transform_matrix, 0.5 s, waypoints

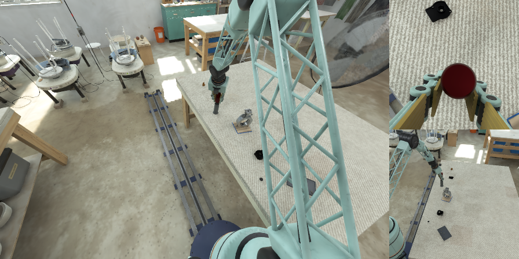R 953 229 139, 37 -6 -93, -16 -99 0, 35. Base. Head 12 50. Camera 56 226 820, 63 13 -77, 21 -98 0
matrix: 0.914 -0.163 0.371 0.953 -0.151 -0.987 -0.060 0.229 0.376 -0.001 -0.927 0.139; gripper: 0.035
base: 0.000 0.000 0.000
head: 0.210 0.874

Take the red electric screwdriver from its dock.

matrix: 0.914 -0.162 0.371 0.953 -0.151 -0.987 -0.060 0.229 0.376 -0.002 -0.927 0.200; gripper: 0.020
